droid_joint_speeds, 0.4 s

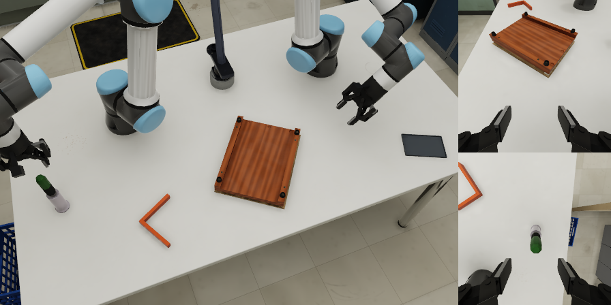R joints -63 -14 114 100 90 -64, 352 -699 263, 0 1 -100, 0 -100 -1, 70. L joints -29 -11 135 103 56 55, 419 310 138, 0 -64 -77, -100 0 0, 71. Camera 1102 -385 1228, -52 19 -83, 35 94 0

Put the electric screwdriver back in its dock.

done
